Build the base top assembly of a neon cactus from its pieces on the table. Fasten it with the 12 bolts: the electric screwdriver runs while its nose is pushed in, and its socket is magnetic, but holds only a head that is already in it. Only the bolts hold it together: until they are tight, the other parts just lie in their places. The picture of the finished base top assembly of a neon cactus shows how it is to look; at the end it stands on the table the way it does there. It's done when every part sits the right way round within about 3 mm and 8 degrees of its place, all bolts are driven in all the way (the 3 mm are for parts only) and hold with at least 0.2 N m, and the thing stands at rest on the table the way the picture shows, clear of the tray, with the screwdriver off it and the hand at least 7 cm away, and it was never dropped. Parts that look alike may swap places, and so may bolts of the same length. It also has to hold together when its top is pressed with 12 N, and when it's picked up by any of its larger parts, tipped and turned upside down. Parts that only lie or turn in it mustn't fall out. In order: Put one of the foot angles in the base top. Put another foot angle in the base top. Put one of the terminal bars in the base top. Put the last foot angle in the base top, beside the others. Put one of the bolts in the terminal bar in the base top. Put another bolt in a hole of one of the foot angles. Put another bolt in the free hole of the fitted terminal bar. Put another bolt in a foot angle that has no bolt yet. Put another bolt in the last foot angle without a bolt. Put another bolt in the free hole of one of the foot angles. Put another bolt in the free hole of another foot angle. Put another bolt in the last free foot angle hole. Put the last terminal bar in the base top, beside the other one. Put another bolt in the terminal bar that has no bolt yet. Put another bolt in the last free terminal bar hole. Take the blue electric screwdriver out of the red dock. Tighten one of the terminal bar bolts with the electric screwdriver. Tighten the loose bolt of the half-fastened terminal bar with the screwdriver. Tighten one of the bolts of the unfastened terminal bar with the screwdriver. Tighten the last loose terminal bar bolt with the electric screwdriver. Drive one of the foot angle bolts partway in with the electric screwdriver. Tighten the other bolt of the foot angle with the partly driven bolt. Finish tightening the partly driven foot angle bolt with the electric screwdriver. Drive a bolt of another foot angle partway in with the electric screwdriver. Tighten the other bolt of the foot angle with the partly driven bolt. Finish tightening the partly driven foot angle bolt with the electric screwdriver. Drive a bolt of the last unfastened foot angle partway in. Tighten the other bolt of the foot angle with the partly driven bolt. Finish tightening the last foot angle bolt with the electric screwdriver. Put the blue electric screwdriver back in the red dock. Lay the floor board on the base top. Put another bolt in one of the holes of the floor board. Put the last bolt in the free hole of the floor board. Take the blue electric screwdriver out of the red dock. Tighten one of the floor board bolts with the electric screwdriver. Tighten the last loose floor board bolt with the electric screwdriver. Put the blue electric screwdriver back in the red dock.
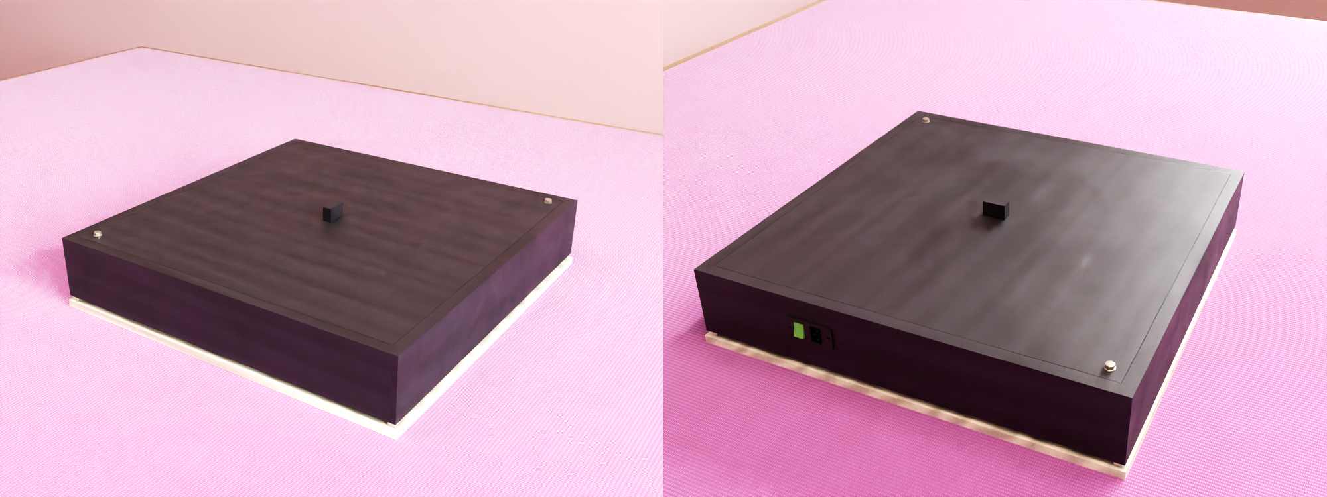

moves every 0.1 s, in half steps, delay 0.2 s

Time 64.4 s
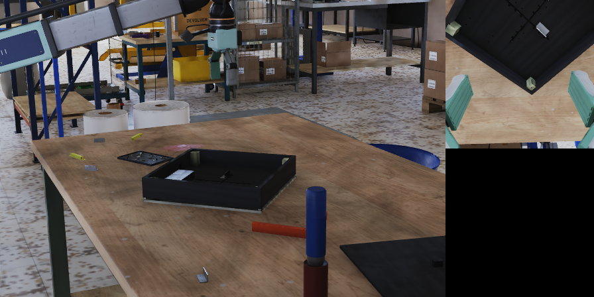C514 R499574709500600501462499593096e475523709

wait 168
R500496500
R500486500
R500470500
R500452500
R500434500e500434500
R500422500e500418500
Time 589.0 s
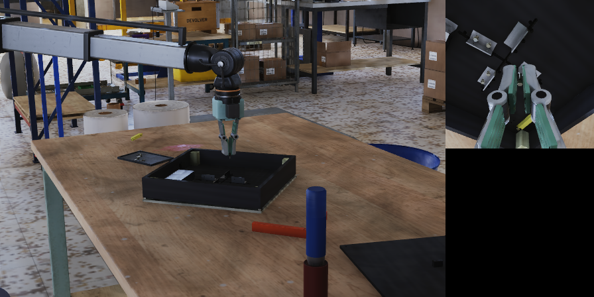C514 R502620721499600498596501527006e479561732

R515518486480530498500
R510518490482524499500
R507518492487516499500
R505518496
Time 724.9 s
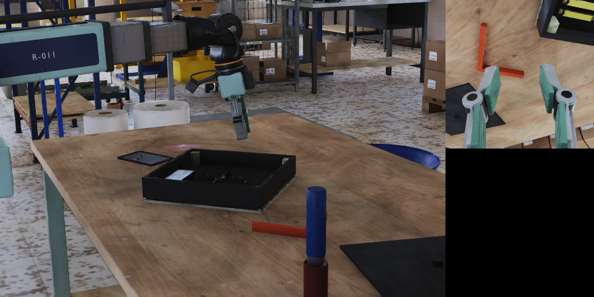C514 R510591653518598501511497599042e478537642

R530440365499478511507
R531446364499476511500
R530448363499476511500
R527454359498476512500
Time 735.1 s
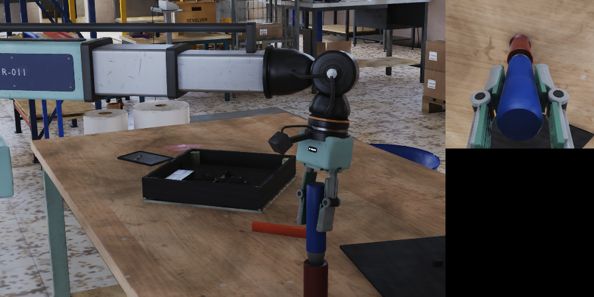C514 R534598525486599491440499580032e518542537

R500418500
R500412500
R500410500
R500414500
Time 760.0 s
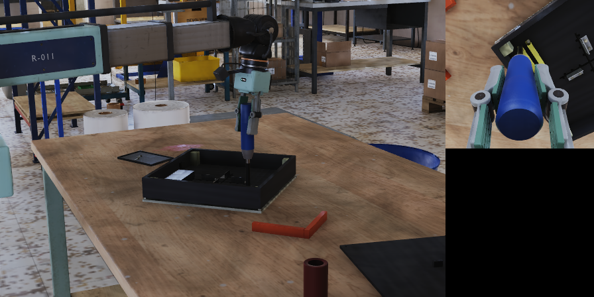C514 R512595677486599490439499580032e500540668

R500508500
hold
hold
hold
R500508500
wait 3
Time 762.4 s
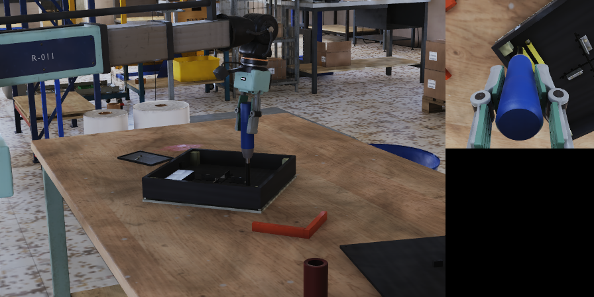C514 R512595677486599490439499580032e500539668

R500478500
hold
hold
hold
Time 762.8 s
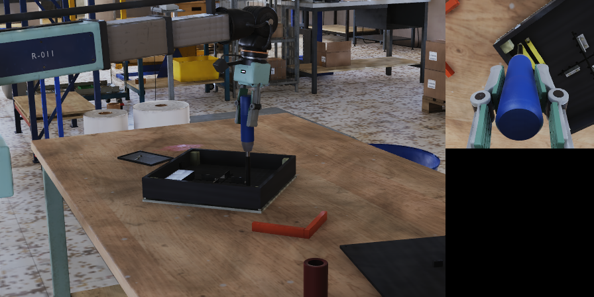C514 R512590677487599490439500580032e500535668

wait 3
R500494500
R502490501
R509490505
R514492508
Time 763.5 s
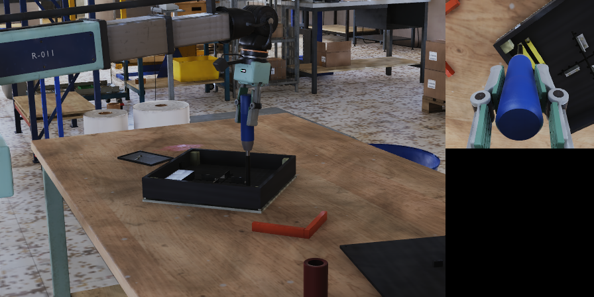C514 R512590677487599490439500580032e500535668

R516498509
R514502508
R509506505
hold
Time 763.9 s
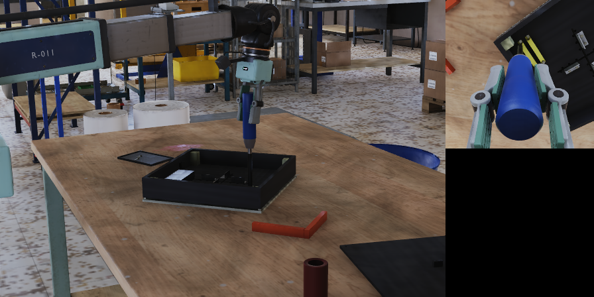C514 R514589678487599490439500580032e501534669

hold
hold
hold
hold
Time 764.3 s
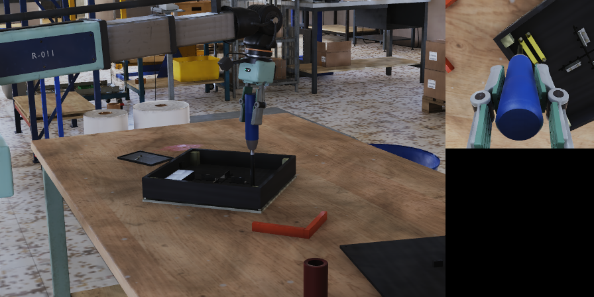C514 R515590678487599490439500580032e502535670

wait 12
R498502499
R495504497
R493508496
R491508495
R490510494
R490510494
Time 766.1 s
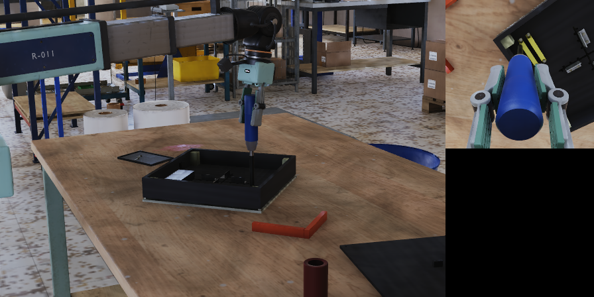C514 R514591678487599490439500580032e502536670

R490510494
R491510495
R495508497
R497508498
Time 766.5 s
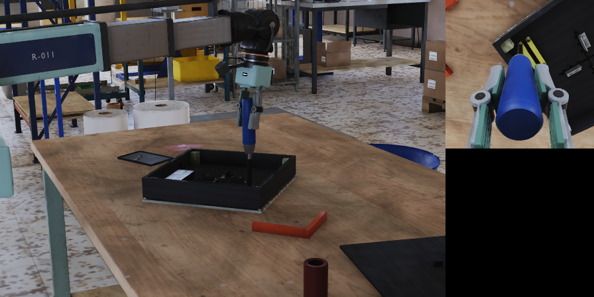C514 R513592677487599490439500580032e500537669

hold
hold
R500500500
hold
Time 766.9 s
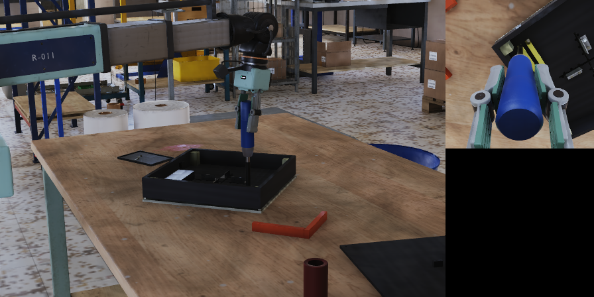C514 R512594677487599490440500580032e500538668

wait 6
R500502500
R500506500
R500510500
R500512500
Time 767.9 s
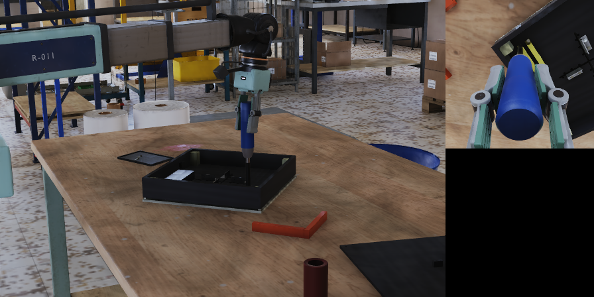C514 R512595677487599490440500580032e500539668

hold
R500508500
hold
hold
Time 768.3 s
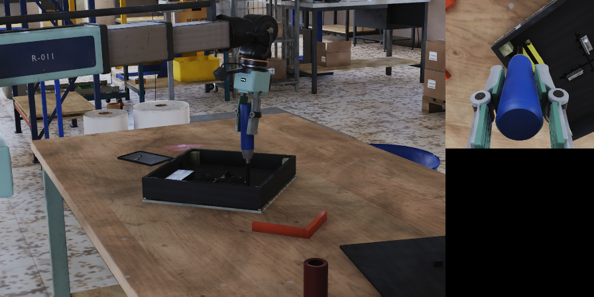C514 R512595677487599490440500580032e500540668

R500506500
R500508500
hold
hold
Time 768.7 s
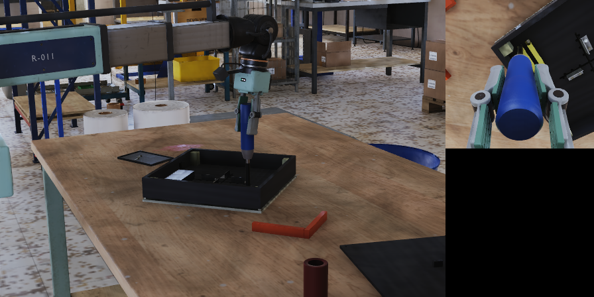C514 R512595677487599490440500580032e500540668

hold
hold
R500508500
hold
hold
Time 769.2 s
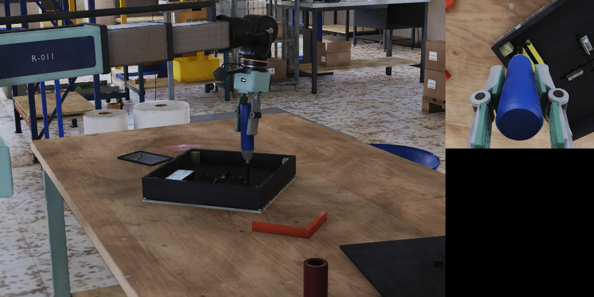C514 R512595677487599490440500580032e500540668

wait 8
R500506500
R500502500
R500498500
R500496500
R500496500
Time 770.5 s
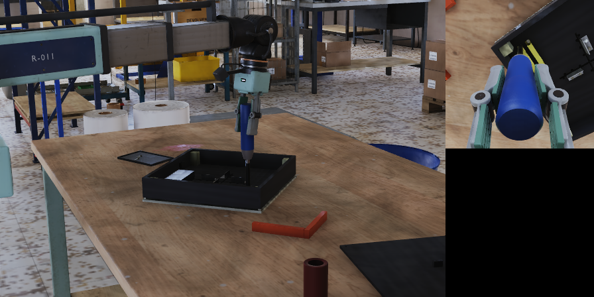C514 R512595677487599490440500580032e500540668

hold
hold
hold
hold
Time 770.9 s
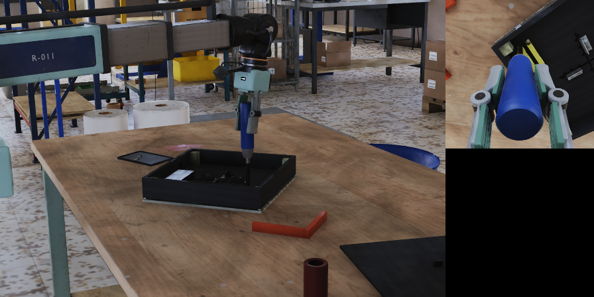C514 R512595677487599490440500580032e500539668

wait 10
R500502500
hold
R502502501
hold
R504502500
R504502500
R506502501
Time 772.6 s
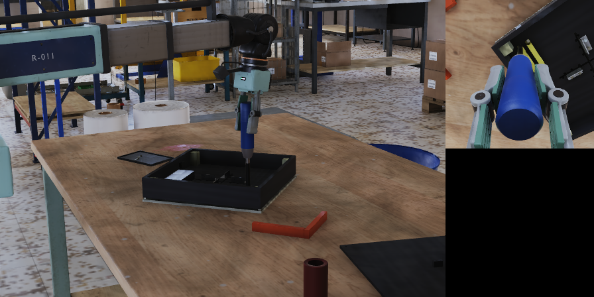C514 R512595677487599490440500580032e500539668

hold
hold
R502502501
R500502500
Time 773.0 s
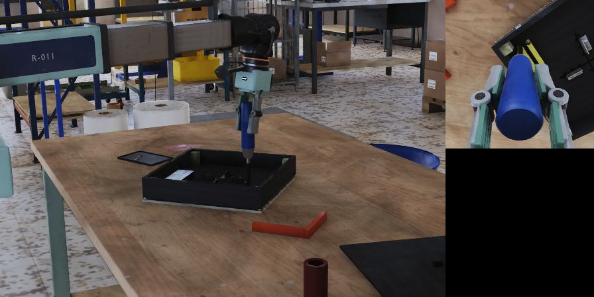C514 R512595677486598490439499580032e501539669

hold
hold
R500502500
hold
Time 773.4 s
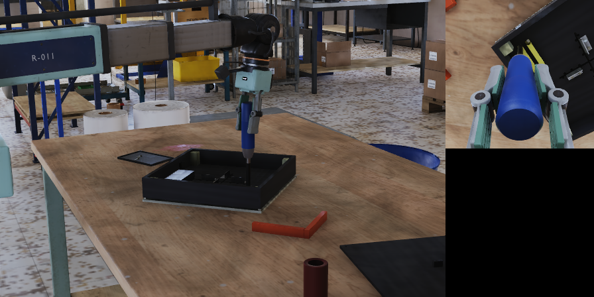C514 R513595677486598490440499580032e501539669

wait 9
R503500499
hold
R504500500
hold
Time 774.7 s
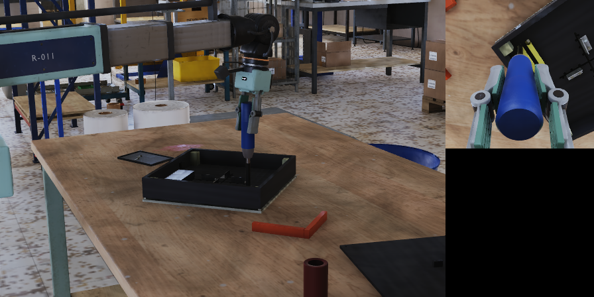C514 R512595677486598490439499580032e500539668

hold
hold
hold
hold
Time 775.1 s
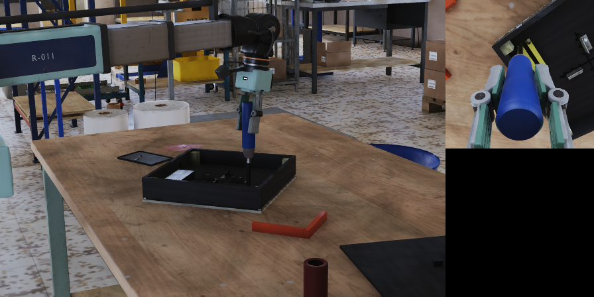C514 R513594677486598490439499580032e501539668

hold
hold
hold
hold
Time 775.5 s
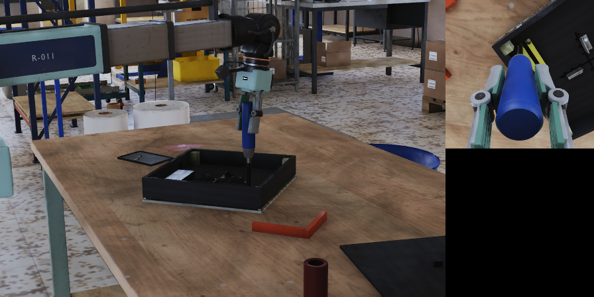C514 R513594677486598490439499580032e501539668

R500502500
R500504500
R500506500
hold
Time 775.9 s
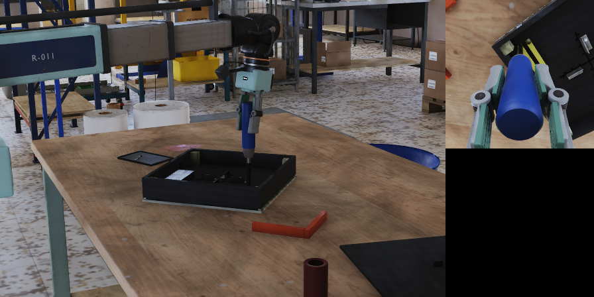C514 R513594677486598490439499580032e501539668

R502506501
R502506501
hold
R502508501
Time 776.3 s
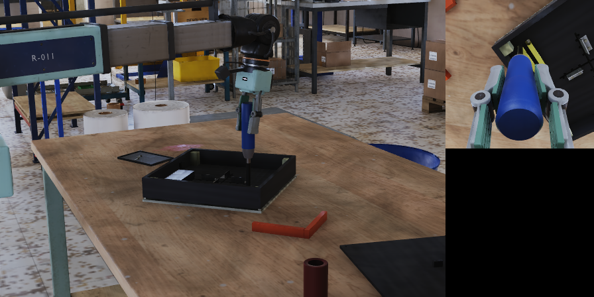C514 R513595677485598490439499580032e501539669

hold
hold
hold
hold
